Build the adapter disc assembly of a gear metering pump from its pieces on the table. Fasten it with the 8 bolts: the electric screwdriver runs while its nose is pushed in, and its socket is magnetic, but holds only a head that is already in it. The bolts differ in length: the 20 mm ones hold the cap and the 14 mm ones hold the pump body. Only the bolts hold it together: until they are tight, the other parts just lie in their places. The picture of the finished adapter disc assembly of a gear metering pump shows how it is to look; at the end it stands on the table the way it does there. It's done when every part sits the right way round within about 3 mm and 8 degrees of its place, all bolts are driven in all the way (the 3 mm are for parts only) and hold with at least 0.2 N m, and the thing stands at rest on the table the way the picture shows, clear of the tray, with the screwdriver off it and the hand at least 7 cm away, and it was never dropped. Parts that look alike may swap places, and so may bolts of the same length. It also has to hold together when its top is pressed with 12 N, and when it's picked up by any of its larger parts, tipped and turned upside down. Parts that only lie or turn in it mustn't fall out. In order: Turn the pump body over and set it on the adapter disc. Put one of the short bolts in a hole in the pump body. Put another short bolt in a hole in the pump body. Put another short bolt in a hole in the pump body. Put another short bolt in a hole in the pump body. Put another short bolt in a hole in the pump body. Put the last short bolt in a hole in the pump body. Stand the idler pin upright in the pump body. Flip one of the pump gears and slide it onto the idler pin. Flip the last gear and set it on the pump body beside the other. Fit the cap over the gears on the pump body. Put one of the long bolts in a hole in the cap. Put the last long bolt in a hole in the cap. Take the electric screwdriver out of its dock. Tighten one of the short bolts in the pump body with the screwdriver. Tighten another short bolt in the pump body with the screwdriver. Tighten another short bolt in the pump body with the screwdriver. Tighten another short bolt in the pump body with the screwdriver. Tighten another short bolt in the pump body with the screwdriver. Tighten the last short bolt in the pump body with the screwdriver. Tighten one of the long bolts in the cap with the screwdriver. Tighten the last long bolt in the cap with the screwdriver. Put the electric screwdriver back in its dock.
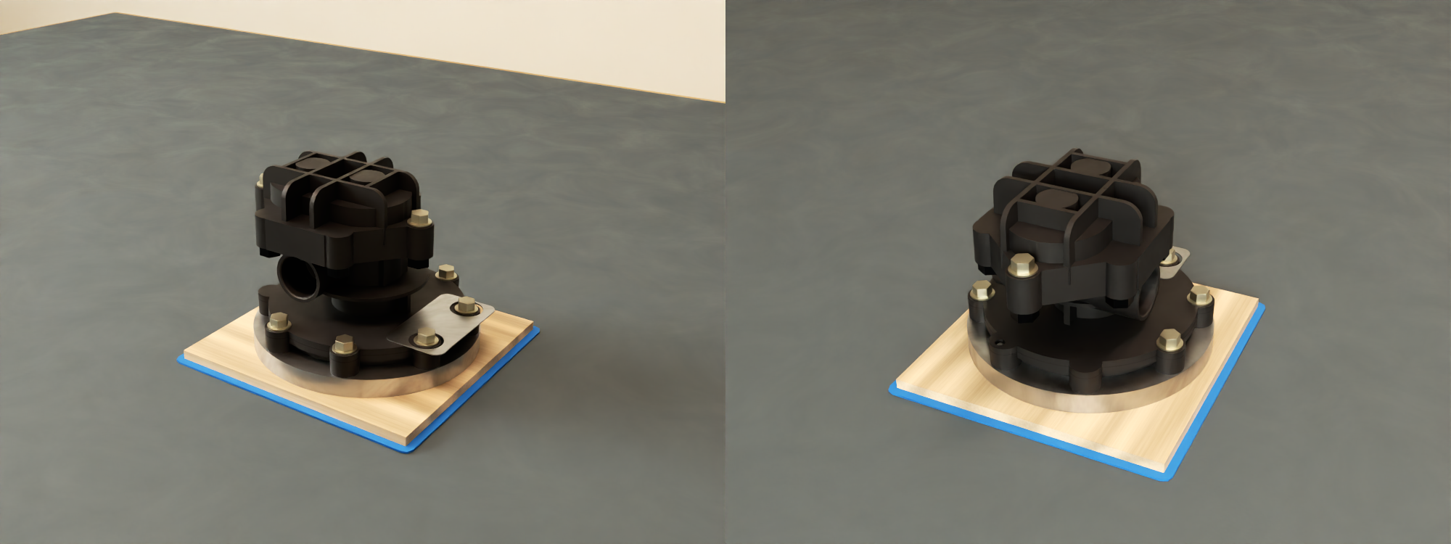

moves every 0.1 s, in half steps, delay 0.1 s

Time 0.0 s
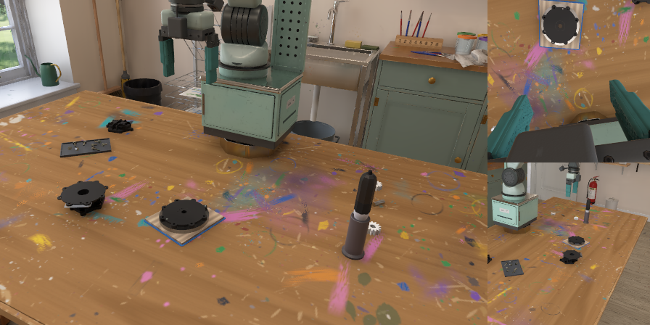C528 R475556448500600500410500544094e496454514

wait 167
R500500500500502500500
R498502498500504500500
R492508497500508500482
R485514496500516500500
R479518492500524500500
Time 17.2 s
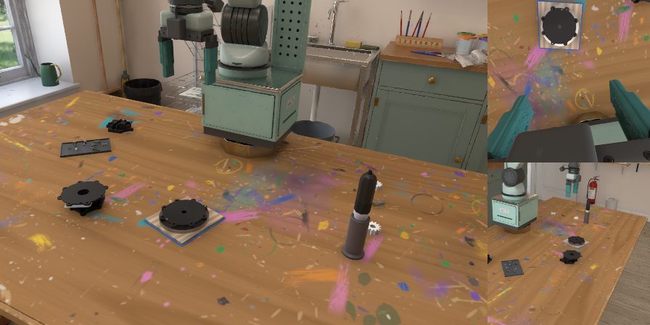C528 R475557447500600500412500547094e496454513

R475524491500530500500
R471528491500534500500
R469530491500536500500
R467530492500536500500
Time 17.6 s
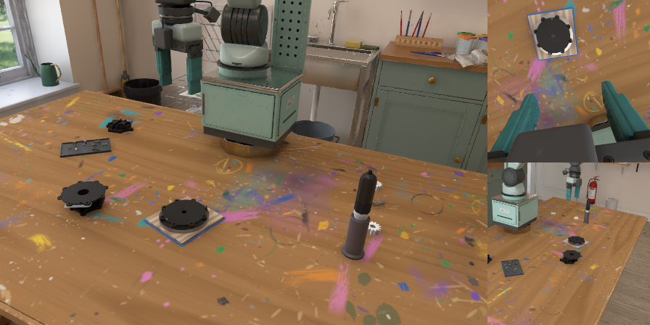C528 R469562446500600500424500565076e493456508

R467530492500538500500
R469528491500538500500
R469528491500536500500
R469530491500538500500
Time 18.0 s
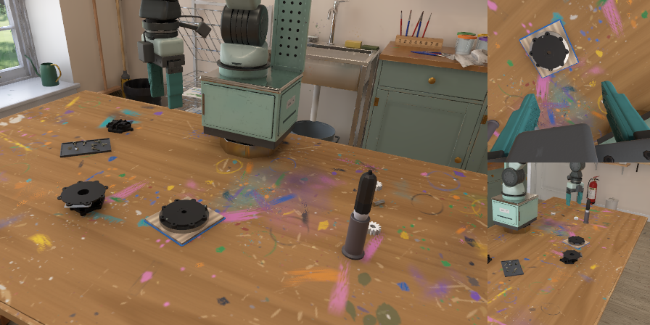C528 R462568444501600500445500584076e490459501

R467530492500538502500
R467528492498536502500
R469528489498536500500
R469530489500536500500
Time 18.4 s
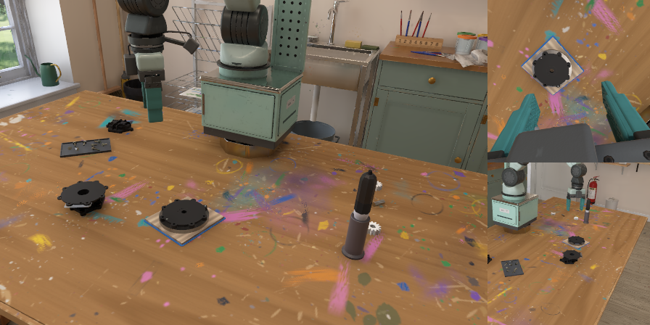C528 R455575442500600500471500596076e488463495

R469530491500538500500
R469530491500538500500
R469530491500536500500
R469530491500536500500
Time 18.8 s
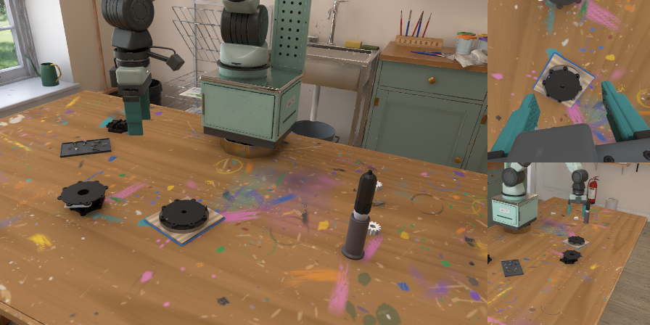C528 R448581440501600500500500600076e485468488

R467530492500538500500
R467530490500538502500
R467530490500538502500
R467530492498538500500
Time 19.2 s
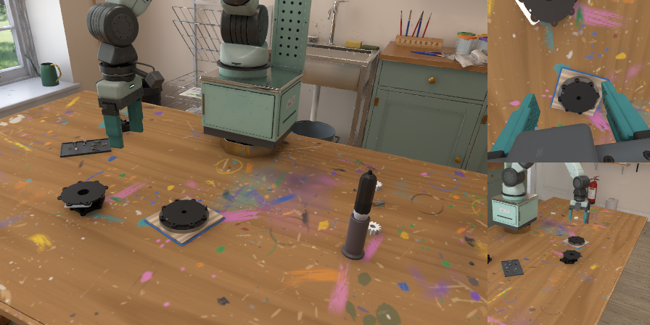C528 R441588437500600500528500596076e481474482

R469530491498538500500
R469530491500538500500
R469530491500536500500
R467532492500536500500
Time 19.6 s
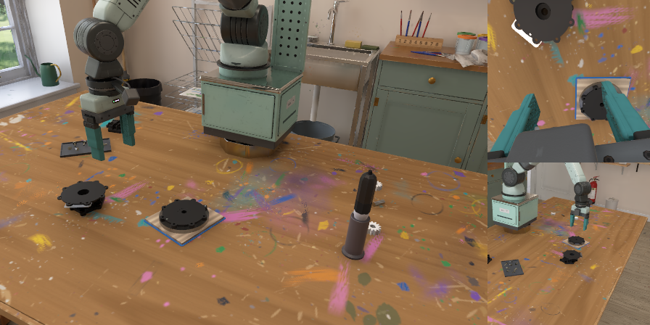C528 R434594435501600500554500584076e478481477

R469532491500538500500
R469530489500536500500
R469528491500536502500
R469528491498538502500
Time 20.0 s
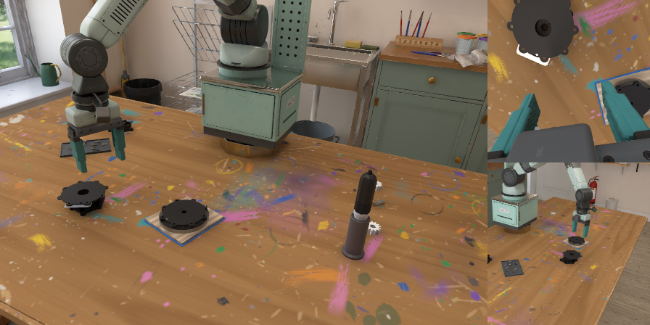C528 R427601433501600500576499566076e475489471

R469528489498536500500
R467530492500536500500
R467530492500538500500
R469530493500536500500
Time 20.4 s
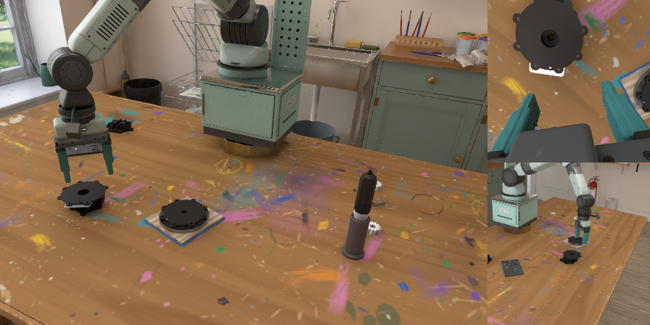C528 R420608431500600500591500541076e471497467

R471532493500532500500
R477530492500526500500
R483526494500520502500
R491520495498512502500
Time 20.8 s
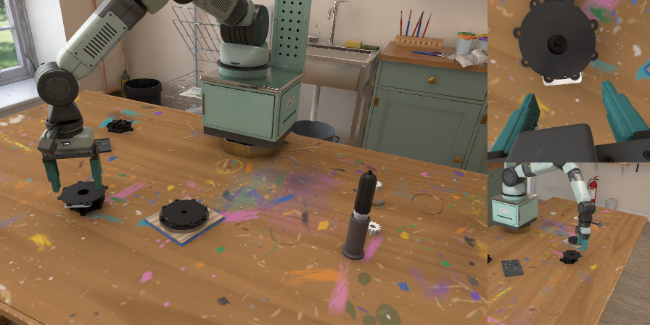C528 R414614430501600500598499518076e468506464

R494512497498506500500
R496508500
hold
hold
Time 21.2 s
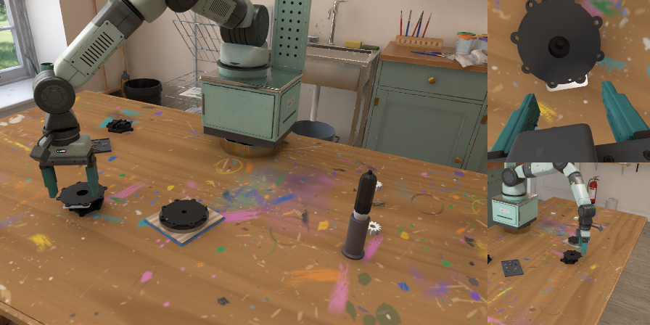C528 R412618429500600500599500511076e467509464

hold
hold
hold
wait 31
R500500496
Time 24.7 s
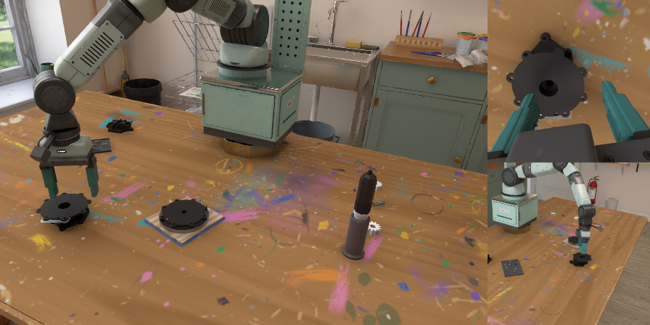C528 R412618429500600499599500512076e467509464

R495500490500502500500
R490500479500506500500
R482500464500508500500
R479500454500510500500
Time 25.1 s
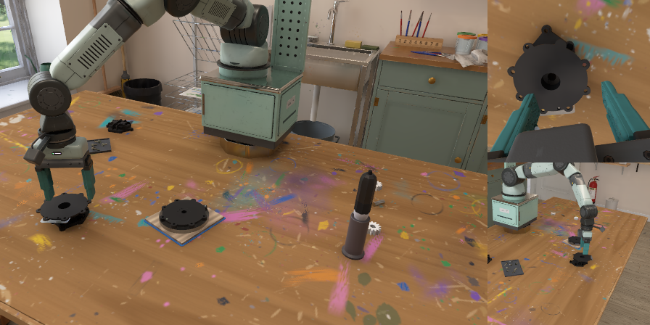C528 R410618425500600499600500509076e466511463

R475500452500510500500
R479500458500508500500
R487502471500506500500
R492500483
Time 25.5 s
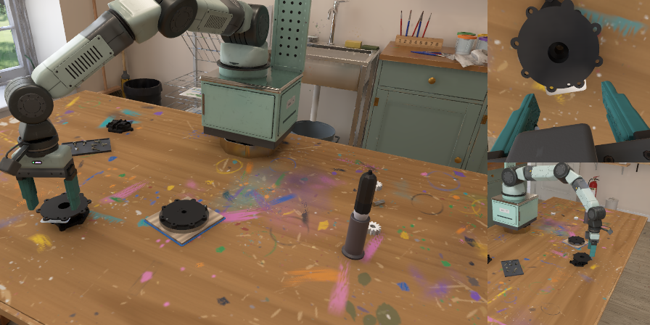C528 R406618416501600500600499502076e463521462

R497500492
hold
hold
hold
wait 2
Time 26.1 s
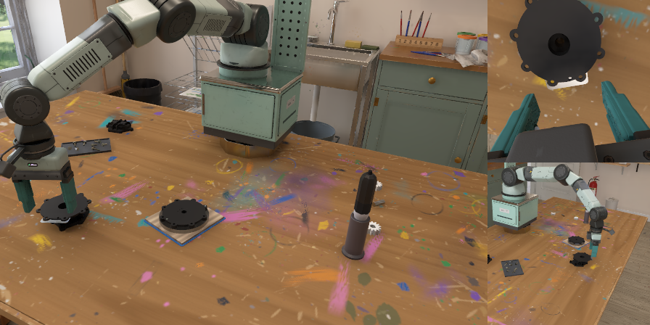C528 R405618414500600500600500501076e462524462

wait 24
R498502500
R498506500
R498514500
R500522500500502502500
R500528500
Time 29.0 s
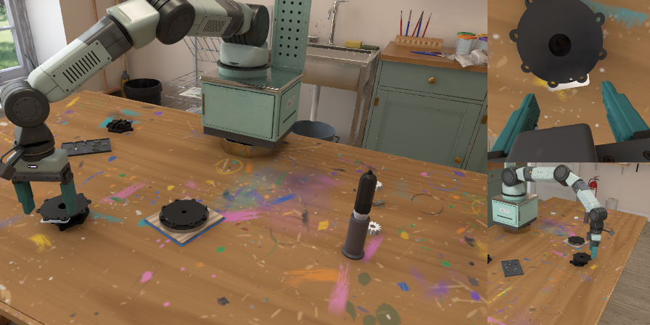C528 R405619414501600500600499501076e461525462

R500532498
R498532500
R498526500
R500518500
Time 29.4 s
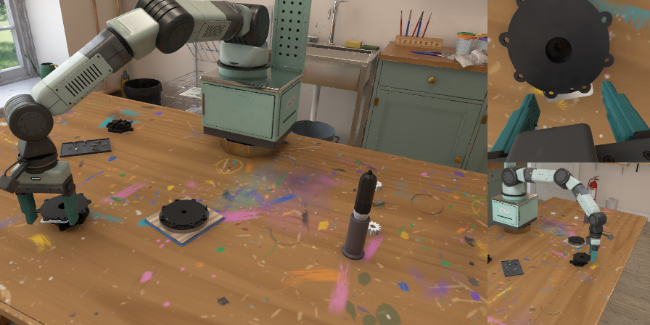C528 R405626414500600500600500501076e461530461

R500508500
R500502500
R500502500500500500460
R500500500502500500460
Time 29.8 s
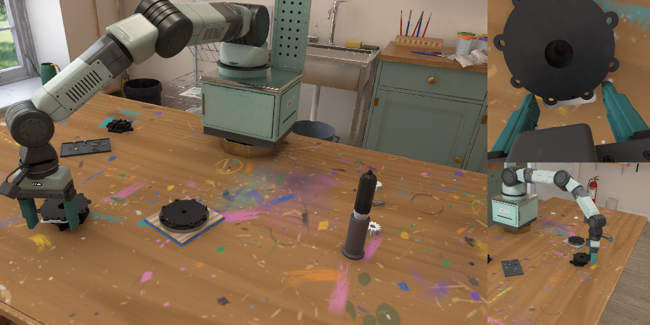C528 R405628415500600500600500501076e460532461

R500500500502500500460
R500500500500500500460
R500500500500500500490
R500502500500500500490
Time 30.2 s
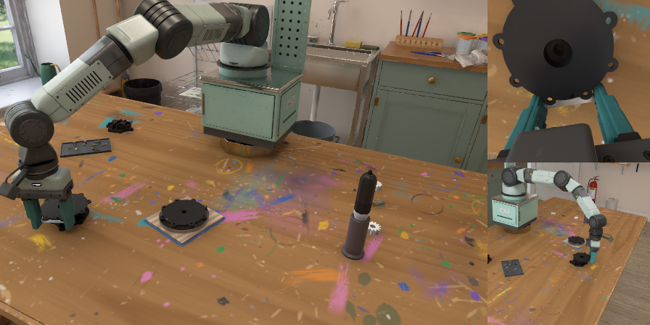C528 R405628414500600501600500500057e460532461

R500500500500500500490
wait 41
R500496500
R500488502500498500500
R500478504502496500500
R501472508504492500500
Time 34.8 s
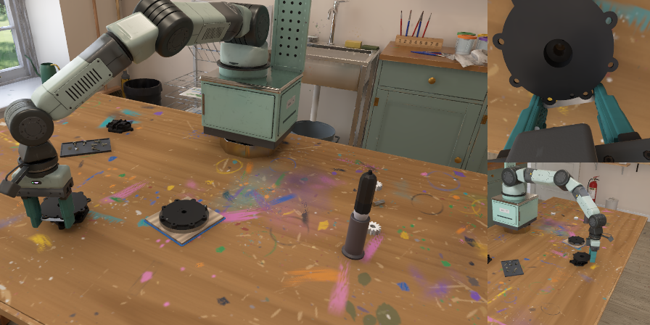C528 R405627415500600501600500501057e460531461

R502468516506484499500
R501472524510478499500
R501478528512472499500
R502484532514468498500
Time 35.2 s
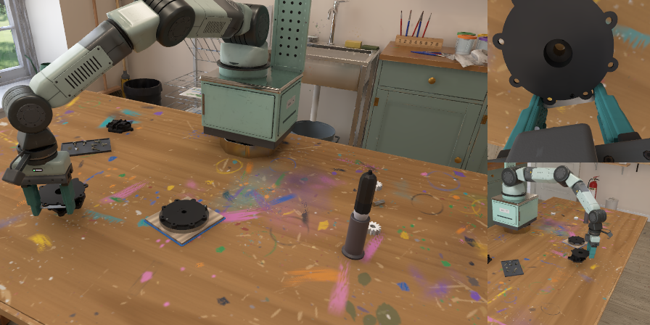C528 R405621419500600506599499515057e461526461

R503486532514468498500
R504488534516468496500
R502486534516466496500
R500486534515466494500
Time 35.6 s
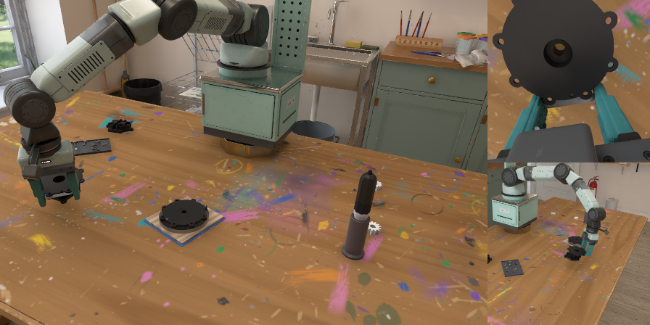C528 R406618426499599516592495539057e463523461

R502488532515468494500
R502488534515468492500
R504488534515466492500
R502488534515466492500
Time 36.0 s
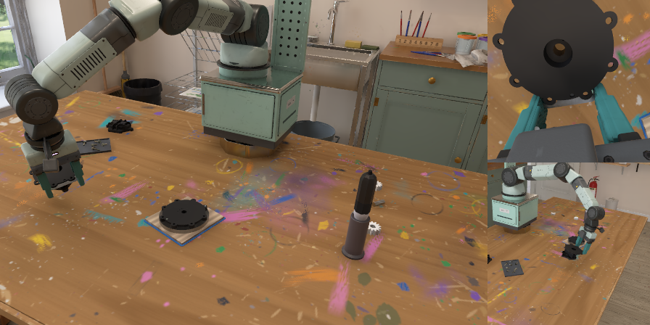C528 R406615433498596526578485560057e463520462

R504488534515468490500
R504488534515470488500
R503486532515468488500
R504486534515470488500
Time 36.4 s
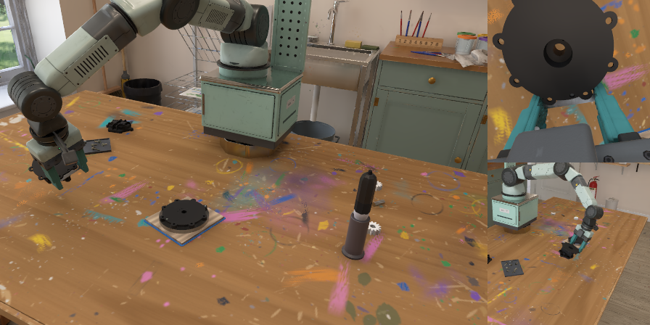C528 R406613440498594535562474574057e464517462

R504488534515470488500
R502488534515468486500
R502486532515470486500
R503486532517472486500
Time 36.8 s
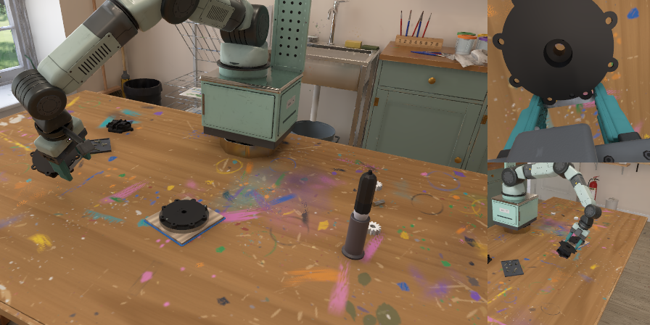C528 R407610448497589545536459584057e464515463

R505486532516472484500
R505488532514470484500
R505488532514472482500
R505486530516472482500
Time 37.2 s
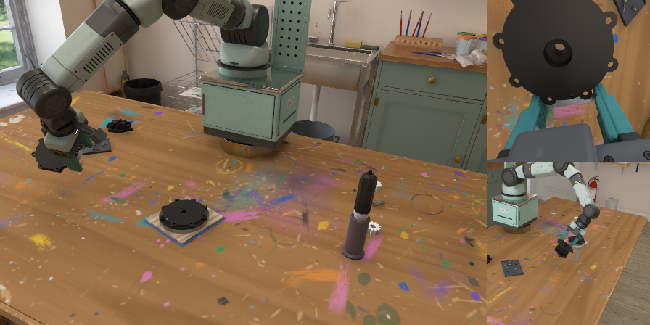C528 R408607455496584554511446584057e465513463

R503486532516472482500
R503486532516474480500
R503486532516474480500
R503486530516474480500
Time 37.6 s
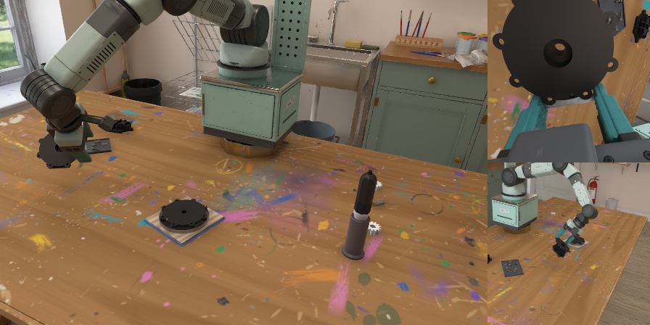C528 R409604462496577563486437576057e465511464

R505486528516474478500
R503486530516476478500
R501486528516476478500
R501486528515478476500
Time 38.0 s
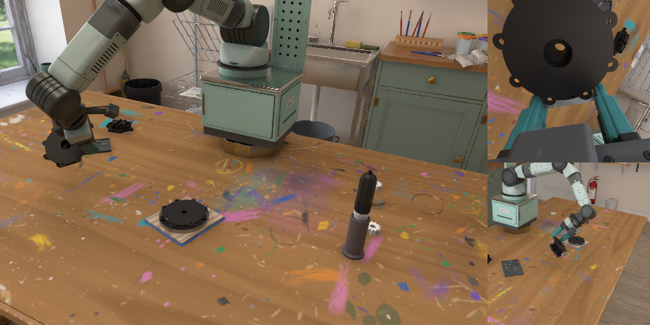C528 R410602469495570571461433563057e464510465

R503488528515478476500
R503488528515478476500
R503488526515478476500
R503488528515480474500
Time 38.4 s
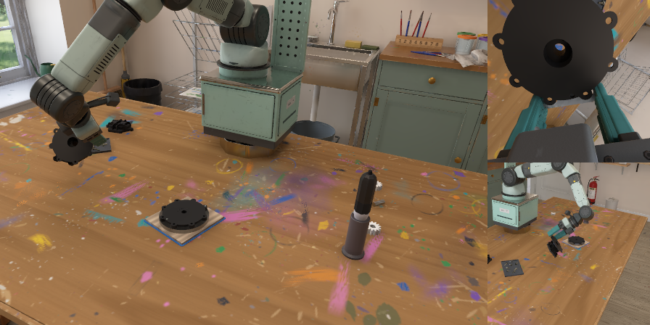C528 R410599475495563578439436547057e463509465

R505486528515480474500
R505486528515480474500
R505488526515482474500
R503488526517482472500
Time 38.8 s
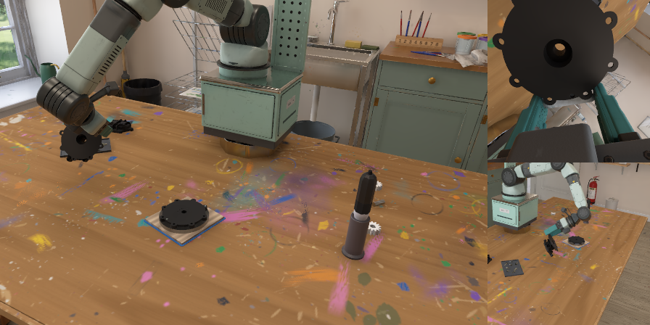C528 R411597480494555583423445531057e463508466

R505488526517482472500
R505490526515484472500
R505494526515486472500
R505500526515486470500
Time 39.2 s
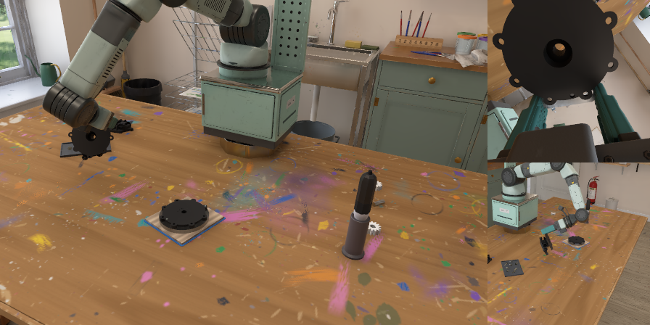C528 R412594487494545589408462513057e461508467

R505506528517486468500
R505508528517486470500
R505510528515488470500
R505510528517488468500
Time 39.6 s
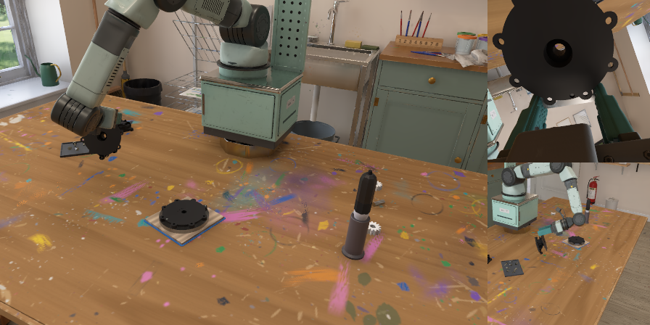C528 R413595493493535593401484499057e459510467

R507512525517488468500
R507512523515490470500
R505512524515492468500
R507512523517492468500
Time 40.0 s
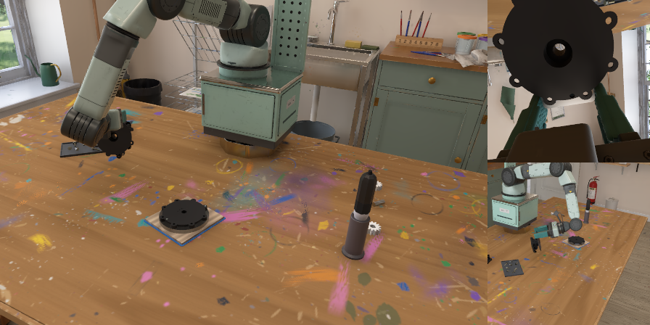C528 R414598498493527596401506491057e457515467

R507512523517492468500
R507512523517494468500
R507510523517494468500
R507512525516496466500
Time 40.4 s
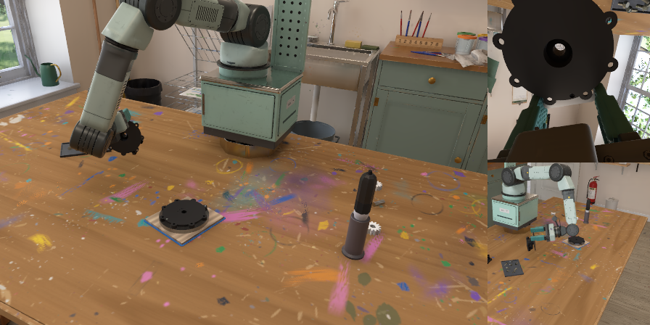C528 R416601504493515599407535488057e454520468

R507510525514496466500
R507512525515498468500
R506514521515498470500
R506516517513498472500
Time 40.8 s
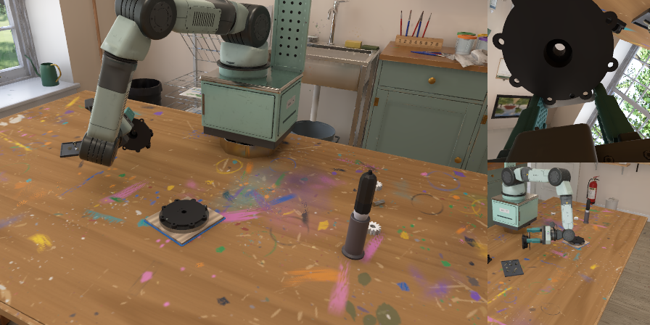C528 R417603509493506600417556491057e451525468

R506522513510500479500
R503524510507500487500
R501522506505500491500
R500520502
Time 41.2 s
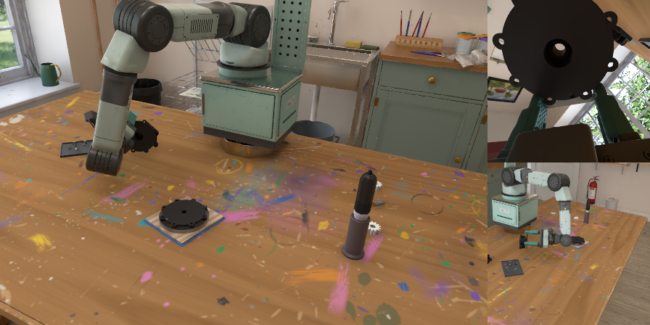C528 R418608512493499600428569496057e449532469

R500514500
R502508500
hold
R500500500
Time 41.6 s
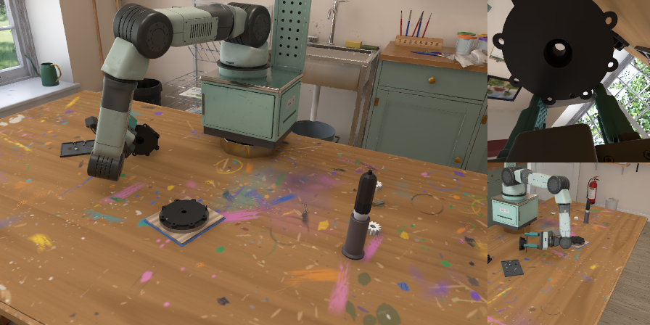C528 R418611512493499600429570496057e448536469

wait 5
R500502500
R500504500
R500504500
R500506500
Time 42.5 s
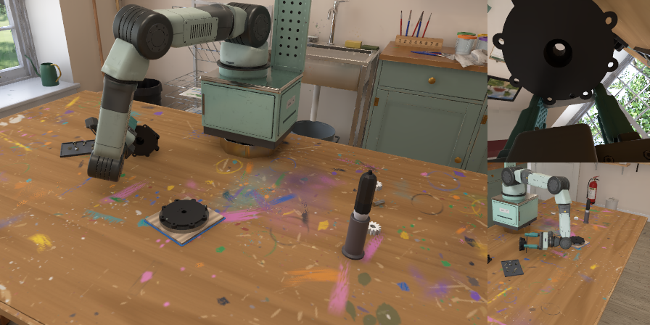C528 R418611512493499600429570496057e448536469

R500506500
R500504502500500498500
R500506500
R500500500
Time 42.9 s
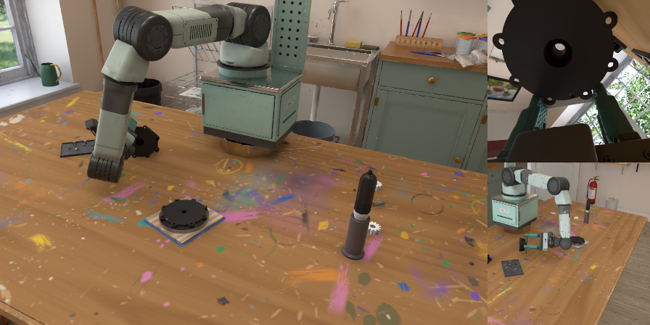C528 R418612512493499600429571496057e448537469

R502498500
hold
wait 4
R500500502
R500500502500500500525
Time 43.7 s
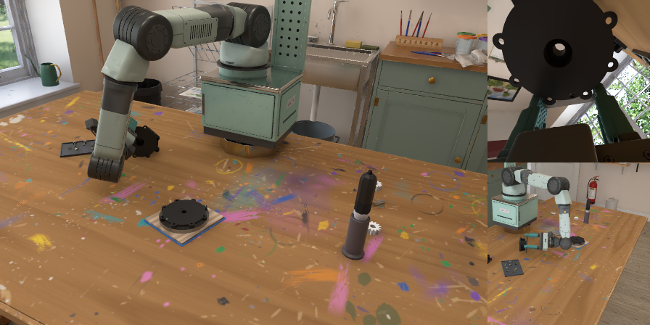C528 R418612512493499600429571496057e448537469

hold
hold
hold
hold
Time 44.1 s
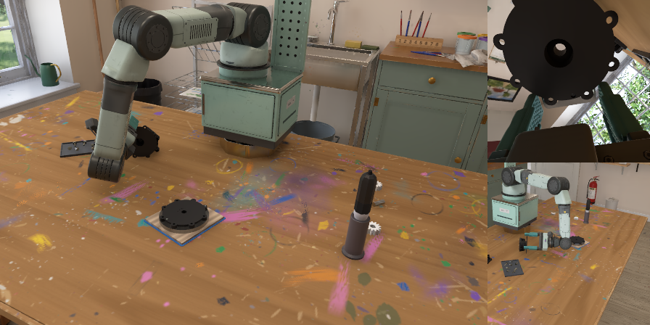C528 R418612512493499600429570496076e448537469

hold
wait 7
R500500500496504500500
R500500500490508499500
R498498502484512500500
